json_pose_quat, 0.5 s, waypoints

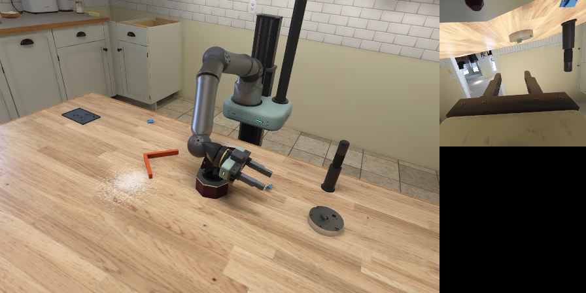R 694 323 118, -1 99 -17, -99 1 11, 51. Base. Camera 1334 464 617, -77 -35 -53, -46 88 8
{"arm": {"position": [0.694, 0.323, 0.118], "rotation": [0.428, -0.513, 0.568, 0.481], "gripper": 0.051}, "base": [0.000, 0.000, 0.000]}

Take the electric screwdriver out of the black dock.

{"arm": {"position": [0.663, 0.349, 0.134], "rotation": [0.338, -0.613, 0.548, 0.459]}}
